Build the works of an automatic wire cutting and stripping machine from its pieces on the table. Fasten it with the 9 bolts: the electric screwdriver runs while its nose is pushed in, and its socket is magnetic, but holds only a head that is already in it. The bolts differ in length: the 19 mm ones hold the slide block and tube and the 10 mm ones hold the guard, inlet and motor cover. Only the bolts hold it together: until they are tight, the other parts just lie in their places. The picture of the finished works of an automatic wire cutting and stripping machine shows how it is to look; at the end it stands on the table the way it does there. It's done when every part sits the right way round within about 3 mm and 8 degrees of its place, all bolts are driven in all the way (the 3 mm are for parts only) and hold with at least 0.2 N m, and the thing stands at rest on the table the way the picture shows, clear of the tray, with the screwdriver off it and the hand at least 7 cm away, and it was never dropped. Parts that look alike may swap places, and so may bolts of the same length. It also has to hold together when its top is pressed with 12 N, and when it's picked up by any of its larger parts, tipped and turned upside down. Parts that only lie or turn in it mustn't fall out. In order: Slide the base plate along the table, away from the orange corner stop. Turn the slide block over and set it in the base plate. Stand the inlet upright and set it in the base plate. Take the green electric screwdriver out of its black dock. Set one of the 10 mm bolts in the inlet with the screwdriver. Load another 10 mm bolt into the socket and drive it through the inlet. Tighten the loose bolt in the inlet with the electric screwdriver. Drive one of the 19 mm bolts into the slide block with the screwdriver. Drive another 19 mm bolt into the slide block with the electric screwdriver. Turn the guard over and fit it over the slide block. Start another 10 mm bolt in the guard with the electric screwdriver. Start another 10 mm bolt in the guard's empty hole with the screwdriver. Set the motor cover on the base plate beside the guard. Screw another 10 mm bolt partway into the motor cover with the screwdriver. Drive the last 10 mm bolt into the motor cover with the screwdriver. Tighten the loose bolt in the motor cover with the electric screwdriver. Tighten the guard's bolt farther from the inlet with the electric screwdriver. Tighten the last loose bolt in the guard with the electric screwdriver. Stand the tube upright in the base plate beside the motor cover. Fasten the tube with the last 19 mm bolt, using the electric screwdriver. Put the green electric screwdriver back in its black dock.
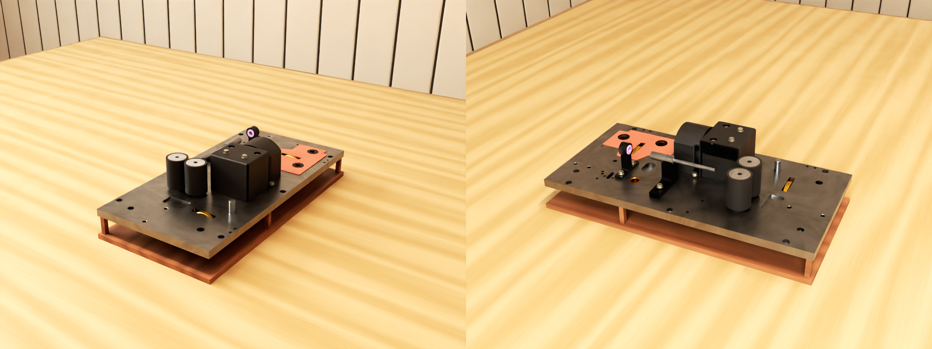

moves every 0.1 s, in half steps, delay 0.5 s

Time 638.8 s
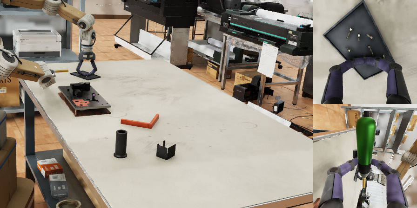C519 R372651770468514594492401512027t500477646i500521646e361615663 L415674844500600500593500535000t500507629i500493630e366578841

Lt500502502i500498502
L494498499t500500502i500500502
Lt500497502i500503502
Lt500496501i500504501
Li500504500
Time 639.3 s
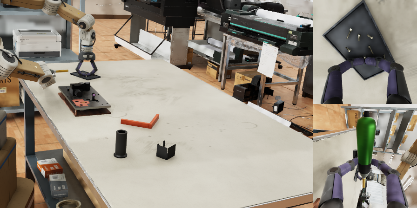C519 R372651770468514594492401512027t500478646i500521646e361615663 L415674844500600500594500535001t500509629i500491629e366578841

L494502499t500500499i500502498
Lt500499498i500504497
L494500499
Lt500498499
Li500504499
L496500498
hold
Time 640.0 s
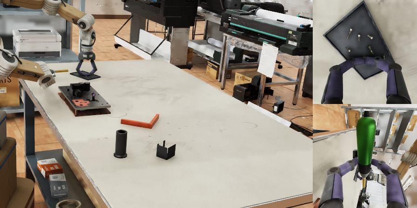C519 R372651770468514594492401512027t500478646i500521646e361615663 L415674844500600500594500535000t500507630i500493630e366578841

hold
hold
hold
hold
hold
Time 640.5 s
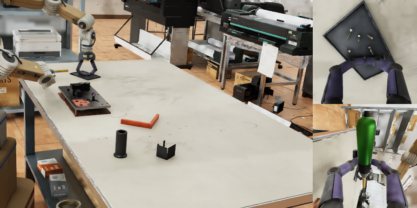C519 R372651770468514594492401512027t500478646i500521646e361615663 L415674844500600500594500535000t500507629i500493629e366578841

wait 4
Le503520488
L494498499
L494494499
L496490498
L496486498
L495488496t500497499
Li500504498
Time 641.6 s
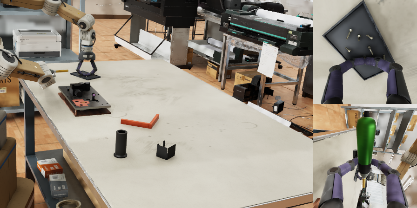C519 R372651770468514594492401512027t500478646i500521646e361615663 L415674844500600500594500535000t500507629i500493629e366579841

hold
Lt500497498i500505497
hold
hold
hold
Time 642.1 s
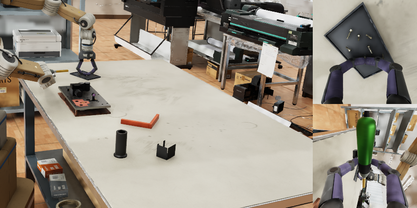C519 R372651770468514594492401512027t500478646i500521646e361615663 L415672844500600500594500535000t500507629i500494630e366579842

hold
hold
hold
Lt500497499i500504498
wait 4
Li500505497
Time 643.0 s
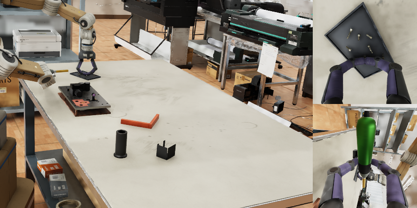C519 R372651770468514594492401512027t500478646i500521646e361615663 L415672844500600500594500535000t500506630i500494630e366579842

hold
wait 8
Ri500462481
hold
hold
L496492498
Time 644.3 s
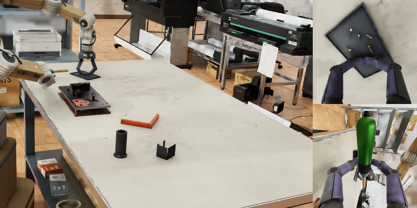C519 R372651770468514594492401512027t500478646i500521646e361615663 L415672844500600500594500535000t500506629i500494630e366579842

L495486496500498500500
L495474494500494500500
L493460488500486500500
L489444478500474500500
L486430468500460500500e496460518
Rt500529486 L481422450498446501500e495448514
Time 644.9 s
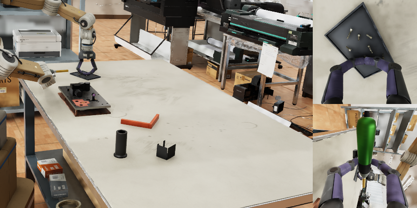C519 R372651770468514594492401512027t500478646i500521646e361615663 L415672844500600500594500535000t500506629i500494630e366578842

L476422433498438501500e498444504
Re504494505 L471430420498434501500e501446494
L468442412498432501500e505450484
Ri500462480e506502501 L466458406500430503500e513458471
L470464398500428503500e518460457
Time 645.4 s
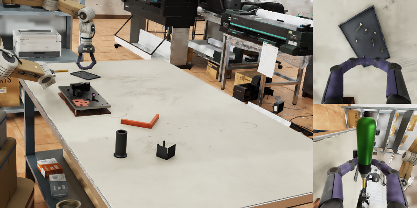C519 R372651770468514594492401512027t500478645i500521646e361615663 L414662840500600500586500551000t500506629i500494630e364572846

L472486404500428503500e522474449
Re504496505 L483494409498428501500e523482446
L489510421498430501500e523498443
L495522429498430501500
L504524445500436500500
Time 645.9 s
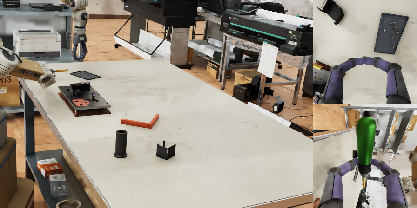C519 R372651770468514594492401512027t500478645i500521646e361613663 L408645820501600500543499590000t500506629i500494630e364558846

L509530459500444500500
L510526473500458500500
L507518482499472498500
L504508492499486498500
hold
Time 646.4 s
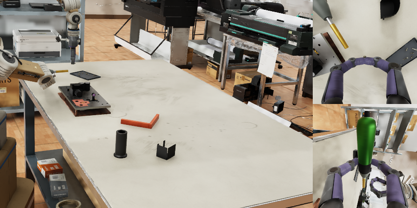C519 R372651770468514594492401512027t500478645i500521646e361615662 L404646799500600501481499598000t500506629i500494630e369555834

hold
hold
hold
hold
hold
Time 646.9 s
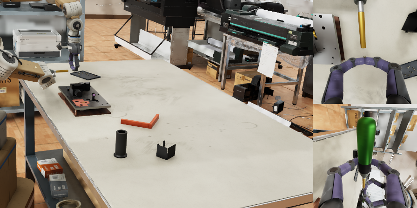C519 R372651770468514594492401512027t500478645i500521646e361615662 L407653792500600501450499586000t500506629i500494630e372561827

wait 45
L496496498
L491496494
L487496492
L486496491
L483496490
L486496491
L487496492
L491496494
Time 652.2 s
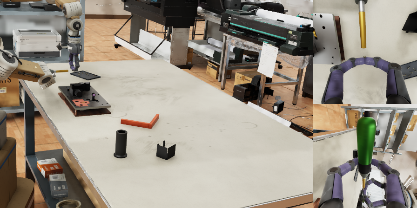C519 R372651770468514594492401512027t500478645i500521646e361615662 L406652792500600501449499586000t500506629i500494630e372561827

L492498496
L495498496
L496496498
L494496499
hold
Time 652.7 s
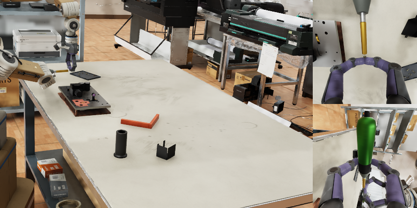C519 R372651770468514594492401512027t500478645i500521646e361615662 L403652790500600501449499586000t500506629i500494630e372561828

L497498500
hold
hold
hold
hold
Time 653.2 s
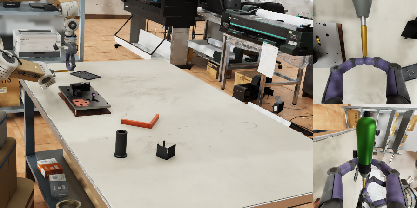C519 R372651770468514594492401512027t500478645i500521646e361615662 L402652789500600501450499586000t500506629i500494630e372561828

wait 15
L497498500
hold
hold
hold
hold
hold
hold
hold
hold
L496496498
L493496498e501490492
R497496500496500498500e505492504 L492496496
R497492500484500492500 Le500492493
R499496498471500484500
R500484500467500479500 L499492498
R496488501465500479500
R497490502465500479500
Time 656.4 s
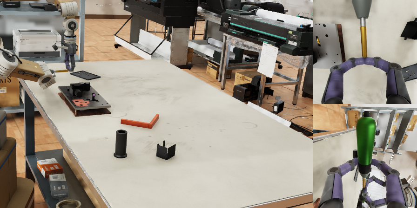C519 R372651770468514594492401512027t500478645i500521646e361614663 L402652789500600501449499586000t500506629i500494630e372561827

R497490502465500479500
R498490501465502479500 Li500505497
R496490501463502480500
R495490504466500480500
R495492504466500480500
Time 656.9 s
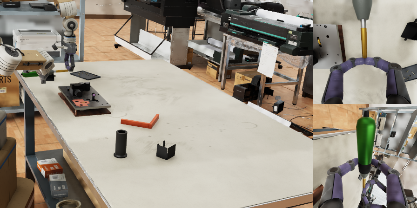C519 R372651770472543586477410537027t500478645i500521646e366609660 L402652789500600501450499586000t500506629i500494630e372559827

R495492504465500479500
R495492504467500482500
R497492502479500488500 L496496498
R497494500
R498496497499500498500
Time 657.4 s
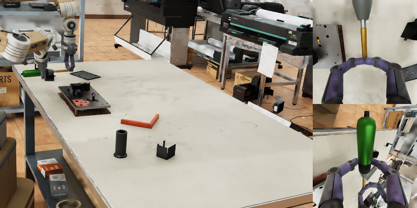C519 R372651770484571568463431562027t500478645i500521646e373598667 L402652789500600501449499586000t500506629i500494630e372560827

hold
hold
hold
hold
hold
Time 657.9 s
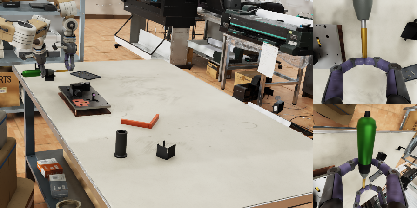C519 R372650771492584554456449574027t500478645i500521646e376588679 L402652789500600501449499586000t500506629i500494630e372559827

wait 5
Lt500499499i500503498
Lt500499500i500501500
Lt500502500i500498500
Lt500504500i500496500
Lt500509500i500491500
Lt500510500
Lt500509501
Lt500503500
Lt500499500
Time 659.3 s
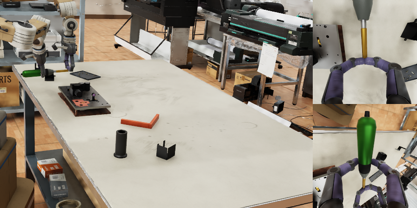C519 R372650770492584554456449574027t500478645i500521646e376588680 L402652789500600501449499586000t500506630i500494630e372559827

Lt500498500
hold
L501498502
L505498504
R494496495 L512498506
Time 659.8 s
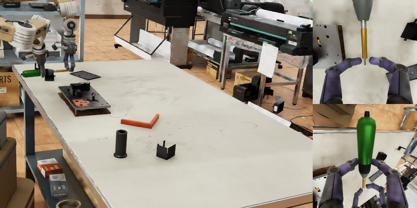C519 R372650770492584554456449574027t500478645i500521646e376588680 L402652789500600501449499586016t500518630i500485630e372559827

R487494492 L517498510
R482494489 L519496513
R482494489 L515496511
L508496504
hold
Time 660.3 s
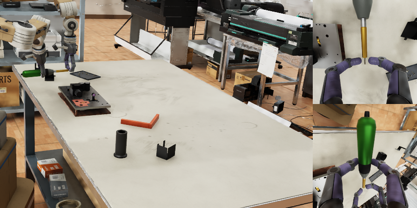C519 R372650770492584554456449574027t500478645i500521646e376588680 L402652789500600501449499586014t500516630i500485630e372560827

hold
hold
hold
hold
hold
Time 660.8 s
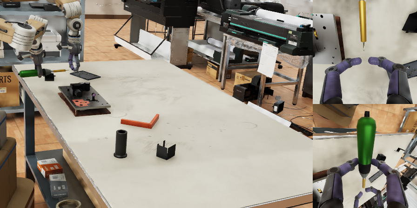C519 R368650769492584554456449574027t500478645i500521646e376589678 L407652792500600500449499586014t500516630i500485630e372560827

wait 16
Lt500504500i500496500
R498492494501504502500 L498494494496494498500t500515500i500484500
R498488487502510503500 L501490487491486494500t500516500i500484500
R500480476505520506500 L503484478479474491500
R500472466507530512500 L504478468469464488500
R503462456510540517500 L507470458458452486500
R505460449513544518500 L508466450449444488500
R508460450515546521500 L508464447441442491500
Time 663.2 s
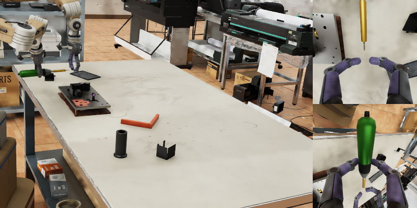C519 R369650768492584554457448574027t500478645i500521646e376589677 L407652791500600500448500586023t500521630i500481631e372560827

R510462453517546523500 L510464446436442494500e461546568
R515464459519546523500 L510464446436446500500
R522464462520546525500 L511462445431448504500
R524466465520544525500 L510466446429454508500
R528464467522544523500 L513466446427456511500
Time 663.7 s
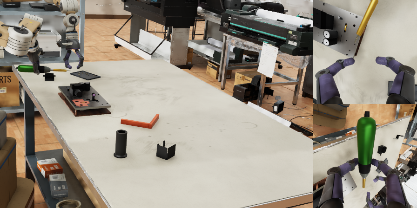C519 R370643760500579561485440578027t500478645i500521646e375591665 L409647782515595473424528558047t500533630i500469631e367564842

R529468472522542523500 L510468446425462515500
R530470473523542525500 L509470444423468517500e472578503
R531472478525542524500 L508472450429476515500
R533474478525542524500 L507476455436480514500
R537472480527542523500 L504480465449486512500
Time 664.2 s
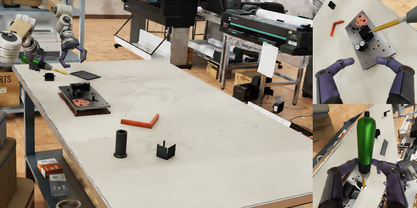C519 R375634750512569571530429564027t500478645i500521646e370594648 L413637767536569438410543495047t500532630i500469631e357578856

R540472483527542523500 L501488477466492508500
R539472486528542522500e483514483 L501492487480496503500
R539472489530542520500
R539474489530542520500
R542474489529540519500
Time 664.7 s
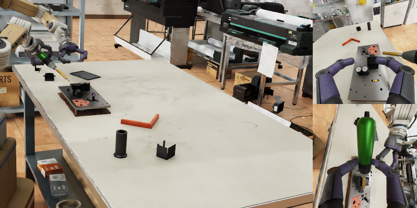C519 R384627744526558577564430531027t500478645i500521646e364598637 L416629753549530418413511452047t500532630i500469631e350596856

R543476491530540518500
R547474493535540517500
R546472496535540517500
R548472497533538515500
R549472499537540513500
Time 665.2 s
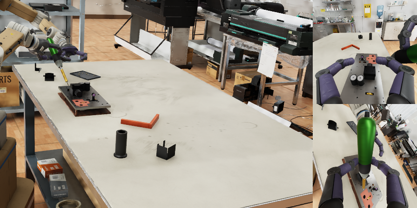C519 R396621740545546577581443487027t500478645i500521646e360603633 L417627750551518416415500448047t500532630i500469631e348602854

R549474496538538512500e480544534
R546476496537536510500
R544482495536534508500
R535492497529530506500i500461480
R526498498522522503500
